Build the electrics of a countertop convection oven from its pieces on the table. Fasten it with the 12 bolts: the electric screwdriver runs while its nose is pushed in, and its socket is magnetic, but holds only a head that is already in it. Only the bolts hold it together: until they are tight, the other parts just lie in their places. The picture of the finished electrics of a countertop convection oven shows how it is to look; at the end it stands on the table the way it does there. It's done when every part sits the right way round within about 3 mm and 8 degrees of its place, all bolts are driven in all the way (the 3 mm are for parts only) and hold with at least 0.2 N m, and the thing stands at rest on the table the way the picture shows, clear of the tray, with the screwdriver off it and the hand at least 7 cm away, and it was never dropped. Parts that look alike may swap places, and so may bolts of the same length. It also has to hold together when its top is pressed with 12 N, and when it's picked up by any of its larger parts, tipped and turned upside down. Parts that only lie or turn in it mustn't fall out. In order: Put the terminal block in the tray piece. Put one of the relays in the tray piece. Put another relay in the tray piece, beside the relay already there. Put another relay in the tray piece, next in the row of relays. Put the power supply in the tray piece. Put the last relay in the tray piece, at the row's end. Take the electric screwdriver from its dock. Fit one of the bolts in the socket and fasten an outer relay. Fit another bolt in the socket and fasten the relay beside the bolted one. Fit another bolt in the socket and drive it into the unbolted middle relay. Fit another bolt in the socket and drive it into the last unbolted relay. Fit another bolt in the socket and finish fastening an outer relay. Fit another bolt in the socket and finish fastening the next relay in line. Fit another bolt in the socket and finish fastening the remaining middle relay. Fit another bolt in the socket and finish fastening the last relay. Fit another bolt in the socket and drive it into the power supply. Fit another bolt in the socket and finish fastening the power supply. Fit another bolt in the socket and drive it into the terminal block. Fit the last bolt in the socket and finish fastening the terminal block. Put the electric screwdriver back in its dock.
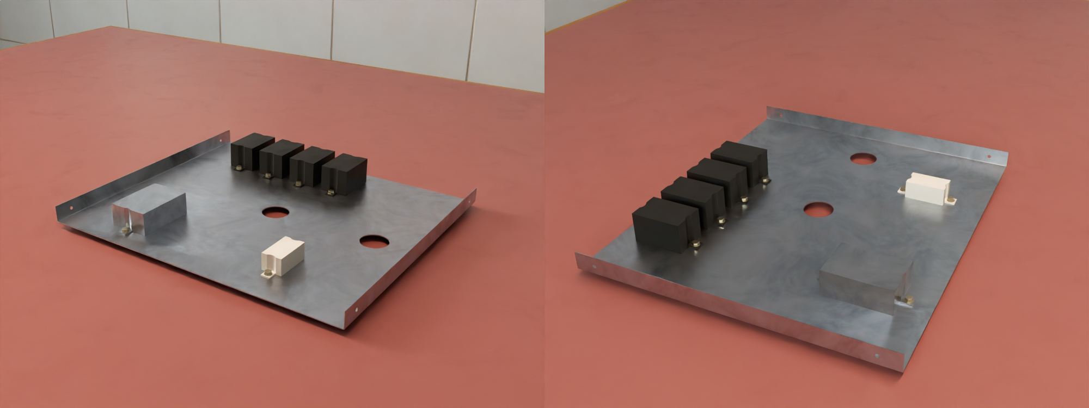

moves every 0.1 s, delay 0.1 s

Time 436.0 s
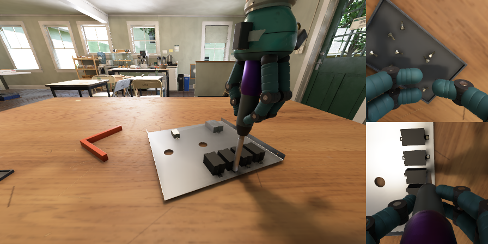C525 R529526308501600502537502407019t500482645i512518646m488518646e602471290 L390550296500600500577500563010t500514630i512487631m488487631e364457234 E500524

R501505498
R500506499
R500506500
R500507500
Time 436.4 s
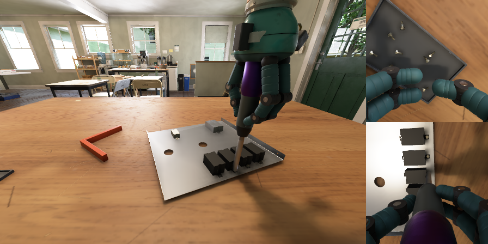C525 R529527307501600503537502407019t500482645i512518646m488518646e602471290 L390550296500600500577500564010t500514630i512487631m488487631e364457234 E500524

R501508500
R501509500
R500510499
hold
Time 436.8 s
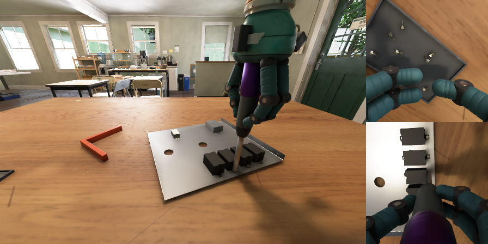C525 R529527308501600503537502407019t500482645i512518646m488519646e601471290 L390550296500600500577500563010t500514630i512487631m488487631e364457235 E500524

R501510500t500531483i500477490
R501510500
hold
hold
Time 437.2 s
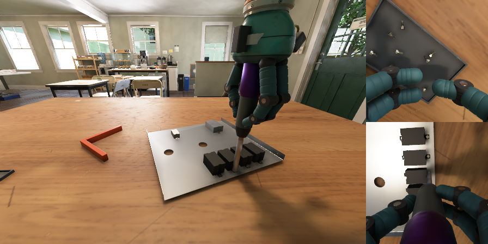C525 R529527308501600502537502407019t500482645i512518646m488519646e601472290 L390550296500600500577500564010t500514630i512487631m488487631e364457235 E500524

hold
hold
hold
hold
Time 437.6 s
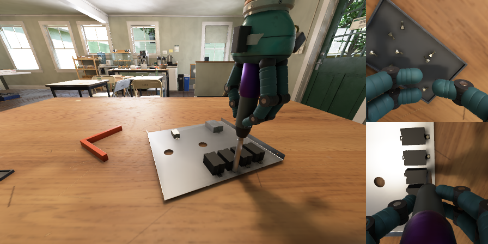C525 R529527308501600503537502407019t500482645i512518646m488519646e601472290 L390550296500600500577500563010t500514630i512487631m488487631e364457235 E500524

hold
hold
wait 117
L500500501500499500500
R500508499 L500500501500495500500
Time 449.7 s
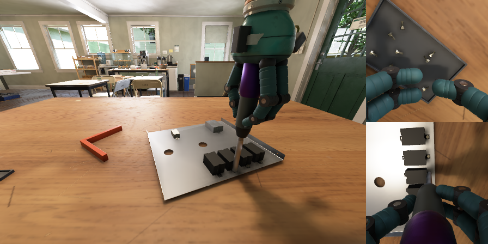C525 R529527308501600503537502407019t500482645i512518646m488519646e601472290 L390550296500600500577500564010t500514630i512487631m488487631e364457235 E500524

R500507499 L498500501500489500500
R500505500 L497500501500480500500
R500501500 L496500501501471501500
R500497500 L495500500501464501500
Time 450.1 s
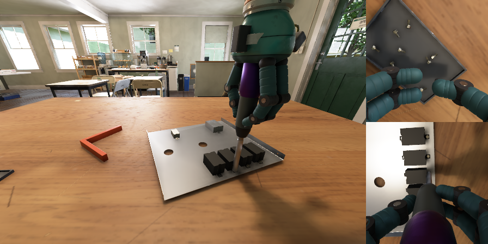C525 R529527308501600502537502407019t500482645i512518646m488519646e601471290 L389550296500600500565500576010t500514630i512487631m488487631e364457234 E500524

R500493499 L494500499501461500500
R500488499 L494500499501459500500
R500480499 L493500499501458501500
R500478499 L493501500501458501500
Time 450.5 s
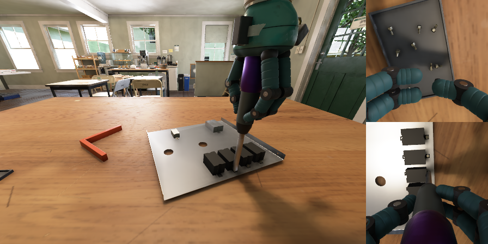C525 R529524307501600502537502407019t500482645i512518646m488519647e601470290 L387549295499600501514499599010t500514630i512487631m488487631e364456233 E500524

R500480500 L493502500502458500500
R500485500 L494502499502459500500
R500491500 L494501498502460500500
L494500499502463500500
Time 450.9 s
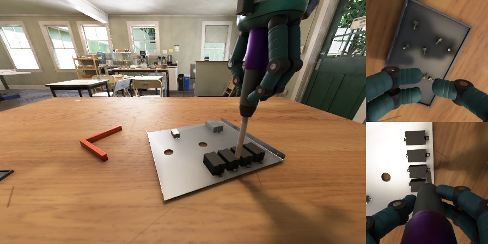C525 R529516307501600502537502407019t500482645i512518646m488519647e601466290 L384550295497600502453497588010t500514630i512487631m488487631e364456232 E500524

L495500500501470500500
L497501500501479500500
L499501500500487500500
hold
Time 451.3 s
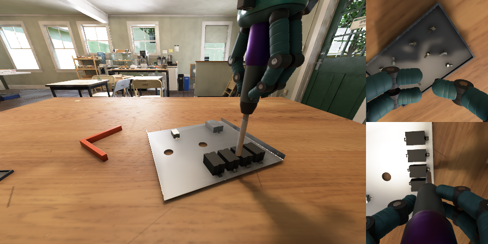C525 R529515307501600502537502407019t500482645i512518646m488519647e601465290 L382550295496600503419495558010t500514630i512487631m488487631e364455231 E500524

R500499499 L500500500500499500500
hold
hold
hold
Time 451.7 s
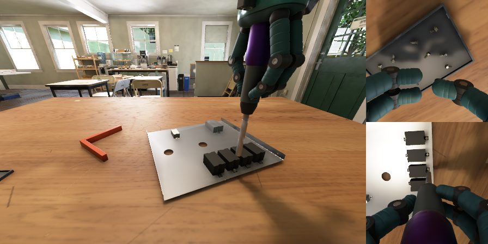C525 R529515307501600502537502407019t500482645i512518646m488519647e601465290 L382550295496600502416495554010t500514630i512487631m488487631e364455231 E500524

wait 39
Ri500476490 L499502500500498499500
L498505499500495499500
L497511498499490499500
L497515498499485498500t500499500i500501500m500501500
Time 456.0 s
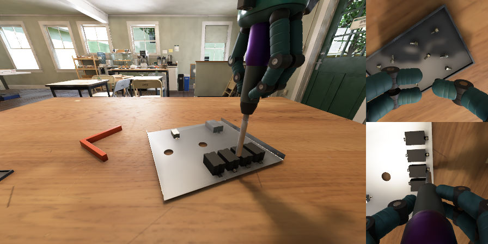C525 R529515307501600502537502407019t500482645i512518646m488519647e601465290 L381551295497600502414496551010t500514630i512487631m488487631e364456231 E500524

L497517498499484497500
L497518498499484498500
L498516498500488499500
L498512498500493499500
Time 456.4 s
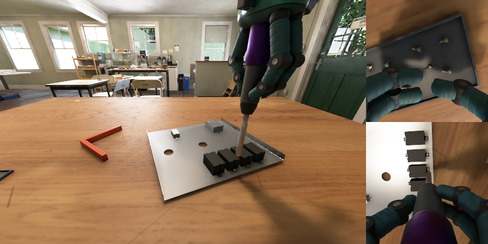C525 R529515307501600502537502407019t500482645i512518646m488519647e601465290 L380558294500600500405500530008t500513629i512488631m488488631e364459233 E500524

R500499500 L499507498
L500503499
L501501500500500500500
hold
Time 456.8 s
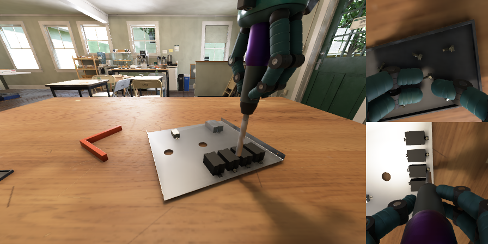C525 R529515307501600502537502407019t500482645i512518646m488519647e601465290 L380561293500600500403501524008t500513630i512488631m488488631e364461234 E500524

hold
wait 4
L500501500
L500502500
L500503500
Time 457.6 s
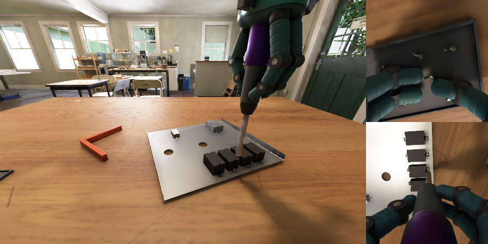C525 R529515307501600502537502407019t500482645i512518646m488519647e601465290 L380562294500600500403501524008t500513629i512488631m488488631e364461234 E500524

hold
L500500500
hold
hold
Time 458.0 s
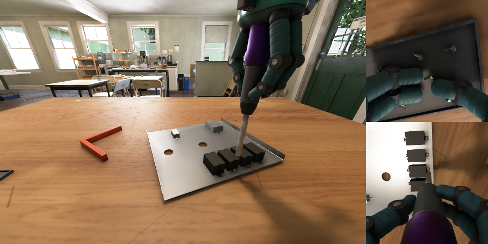C525 R529515307501600502537502407019t500482645i512518646m488519647e601465290 L380562294500600500403500524008t500513629i512488631m488488631e363461234 E500524

Lt500501500
hold
hold
hold
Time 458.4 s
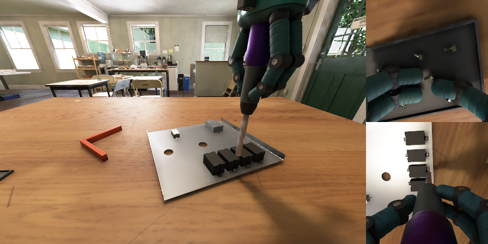C525 R529515307501600502537502407019t500482645i512518646m488519647e601465290 L380562294500600500403501524008t500513629i512488631m488488631e363461234 E500524

hold
hold
L499500500
hold
Lt500500501
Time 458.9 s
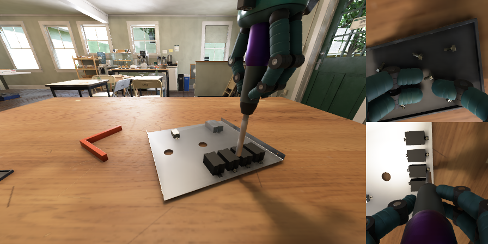C525 R529515307501600502537502407019t500482645i512518646m488519647e601465290 L380562294500600500403501524009t500514629i512488631m488488631e364461234 E500524

Rt500531484
hold
Lt500499500
Lt500495500i500505500m500505500
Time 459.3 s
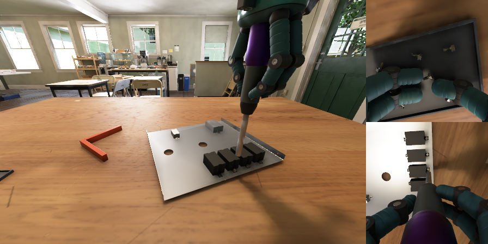C525 R529515307501600502537502407020t500482645i512518646m488519647e601465290 L380562294500600500403501524008t500513630i512488631m488488631e363461234 E500524

hold
Lt500495500i500505500m500506500
Lt500496500i500505500m500505500
Ri500476489 Lt500500499i500501499m500501499
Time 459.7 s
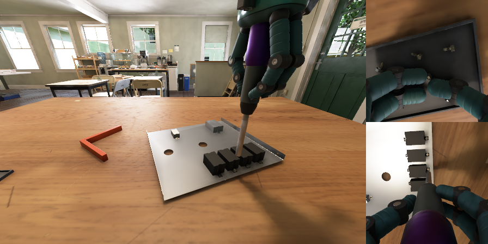C525 R529515307501600502537502407020t500481645i512518646m488519647e601465290 L380562294500600500403500524000t500509630i512492631m488493631e363461234 E500524

hold
hold
hold
hold
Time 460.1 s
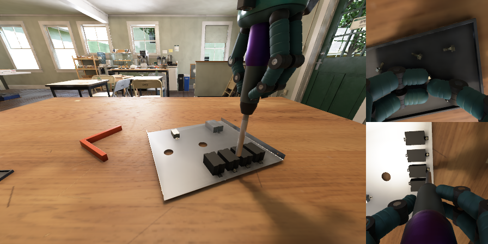C525 R529515307501600502537502407020t500481645i512518646m488519647e601465290 L380562294500600500403501524000t500509629i512493630m488494630e364461234 E500524

hold
hold
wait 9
Lt500498499i500502499m500501499
Lt500496498i500503499m500503499
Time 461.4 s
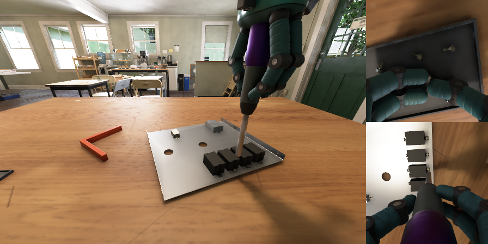C525 R529515307501600502537502407020t500481645i512518646m488519647e601465290 L380562294500600500403501524000t500509629i512493630m488494630e364461234 E500524

Lt500495497i500504498m500504498
L500498500m500503499
L500496500i500505498
L500493500
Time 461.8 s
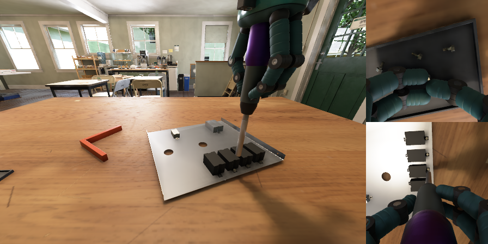C525 R529515307501600502537502407020t500481645i512518646m488519647e601465290 L380562294500600500403501524000t500508629i512493630m488497629e364461234 E500524

L500491500
L500490500
L500492499
L500496499
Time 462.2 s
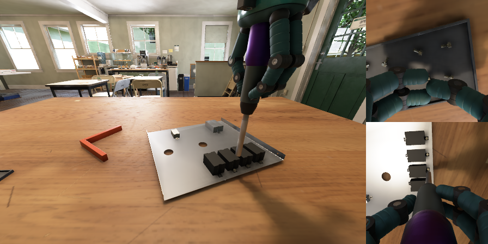C525 R529515307501600502537502407020t500481645i512518646m488519647e601465290 L380558294500600500403501524000t500508629i512493630m488497629e364459233 E500524

hold
hold
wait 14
L500503500
L501507501
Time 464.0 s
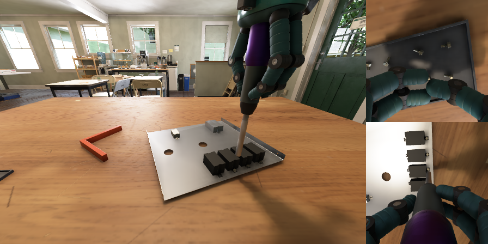C525 R529515307501600502537502407020t500481645i512518646m488519647e601465290 L380557294501600500403501524000t500508629i512493630m488497629e364459233 E500524

L500509500
L499508500
L500507500
L500505499t500496498
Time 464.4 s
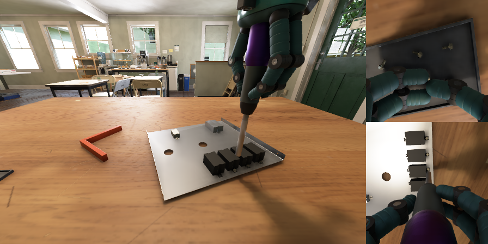C525 R529515307501600502537502407020t500481645i512518646m488519647e601465290 L380561294501600500403501524000t500508629i512493630m488497629e364460234 E500524

L499503499t500498499i500502499
Lt500501500i500499500m500499500
Lt500502500i500498500m500498500
Lt500504500i500497500m500496500
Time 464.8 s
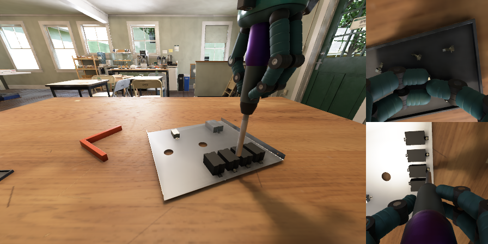C525 R529515307501600502537502407020t500481645i512518646m488519647e601465290 L380562294501600499403501524000t500509629i512493630m488497629e363461234 E500524

Lt500505500i500495500m500494500
Lm500493501
Li500497500m500494501
Lm500496501
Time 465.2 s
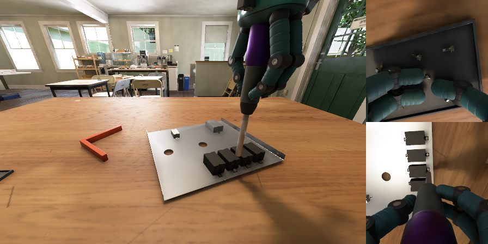C525 R529515307501600502537502407020t500481645i512518646m488519647e601465290 L380562294501600499403501524007t500513629i512488630m488490629e363461234 E500524

Li500499500m500498501
hold
hold
hold
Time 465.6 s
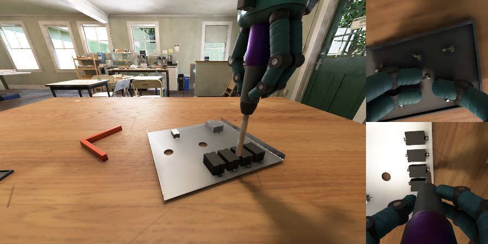C525 R529515307501600502537502407020t500481645i512518646m488519647e601465290 L380562294501600499403501524009t500514629i512487630m488488630e363461234 E500524

L500498500
L500496500
L500495500
L500496499
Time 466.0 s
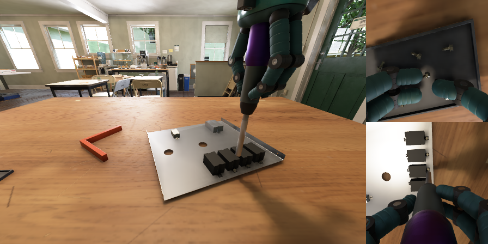C525 R529515307501600502537502407020t500481645i512518646m488519647e601465290 L380561294500600500403501524009t500514629i512487630m488487630e364461234 E500524

L500494500
L500491500
L500486501
L500482502
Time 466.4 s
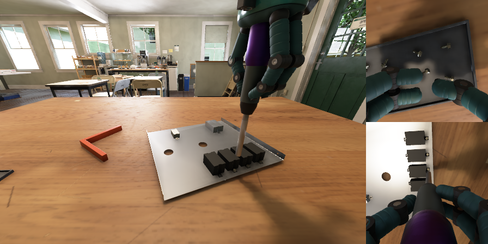C525 R529515307501600502537502407020t500481645i512518646m488519647e601465290 L380558293500600499403501524009t500514629i512487630m488487630e364459233 E500524

L501480504
L501481503
L501485502
L501491502
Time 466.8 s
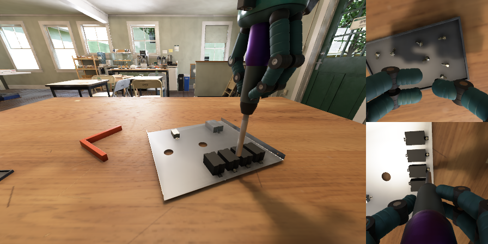C525 R529515307501600502537502407020t500481645i512518646m488519647e601465290 L380549295500600500403500524009t500514629i512487630m488487630e364456231 E500524

L501495501
hold
hold
hold
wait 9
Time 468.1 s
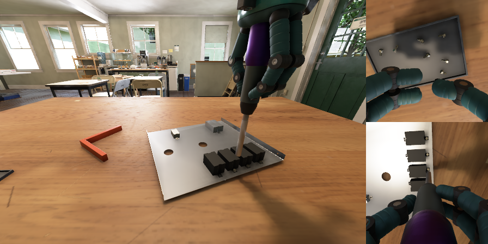C525 R529515307501600502537502407020t500481645i512518646m488519647e601465290 L380548295501600499403501524009t500514629i512487630m488487630e364455231 E500524

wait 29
Rm500473489
hold
hold
Rm500473488 L501501499500499500500
L505501498500496499500
L512502497500492498500
L521503495500487497500
L526503493500483496500
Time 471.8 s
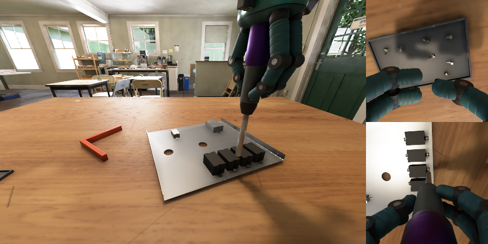C525 R529515307501600502537502407020t500481645i512518646m488519647e601465290 L383548295502600500402502518009t500514629i512487630m488487630e364455231 E500524

L527503491500482496500
L524502491500485496500
L517501494499489497500
L510501497499493498500
